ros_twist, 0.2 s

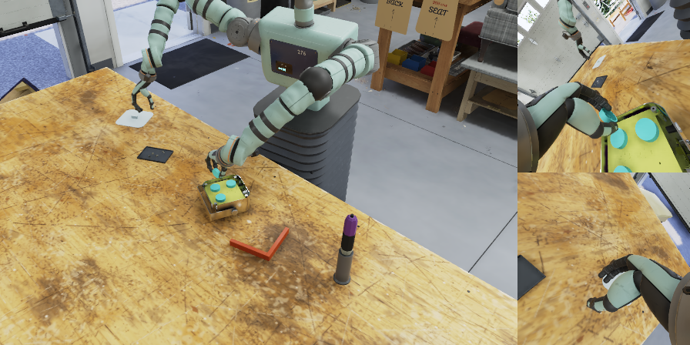R 353 -509 113, 3 34 -94, 35 -88 -31, 40, tips 13 13 105, 20 66 105, 5 66 105. L 506 -39 101, -6 -16 -99, 24 96 -17, 23, tips 12 -20 104, 19 -52 104, 5 -59 105. Base. Camera 1424 748 1026, -65 -45 -61, -56 83 0

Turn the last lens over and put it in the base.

right_twist: {linear: {x: 0.008, y: 0.028, z: 0.022}, angular: {x: -0.04, y: -0.02, z: 0.22}}
right_gripper: {position: 0.040}
right_thumb: {thumb_x: 0.000, thumb_y: 0.000, thumb_z: 0.000}
right_index: {index_x: 0.000, index_y: 0.000, index_z: 0.000}
right_middle: {middle_x: 0.000, middle_y: 0.000, middle_z: 0.000}
left_twist: {linear: {x: -0.015, y: -0.021, z: 0.066}, angular: {x: -0.16, y: -0.24, z: -0.10}}
left_gripper: {position: 0.008}
left_thumb: {thumb_x: 0.000, thumb_y: 0.000, thumb_z: 0.000}
left_index: {index_x: 0.000, index_y: 0.000, index_z: 0.000}
left_middle: {middle_x: 0.000, middle_y: 0.000, middle_z: 0.000}
cmd_vel: {linear: {x: 0.000, y: 0.000}, angular: {z: 0.00}}
